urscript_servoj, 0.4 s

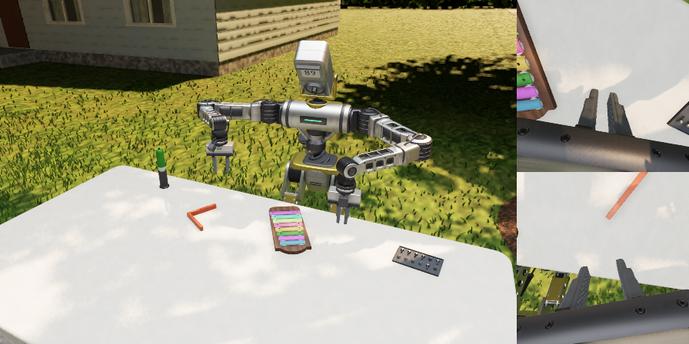R joints 89 80 -83 122 -87 95 25, 349 -330 153, 0 0 -100, 30 -95 0, 40. L joints 88 46 -95 99 -92 84 56, 459 206 87, 0 -1 -100, -6 100 -1, 15. Torso joints 340. Base. Camera 1642 364 835, -84 -34 -43, -37 93 -2
servoj([1.5569, 1.3885, -1.4533, 2.1329, -1.5189, 1.6538, 0.4369]) # right
rq_move(162) # right
servoj([1.5353, 0.8080, -1.6498, 1.7225, -1.6016, 1.4615, 0.9782]) # left
rq_move(220) # left
set_torso([0.340])
set_base([0.000, 0.000, 0.0000])

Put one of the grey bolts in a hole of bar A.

servoj([1.5476, 1.3891, -1.4611, 2.1339, -1.5299, 1.6409, 0.4364]) # right
servoj([1.5309, 1.0123, -1.6533, 1.6641, -1.5968, 1.4540, 0.6225]) # left
set_torso([0.345])
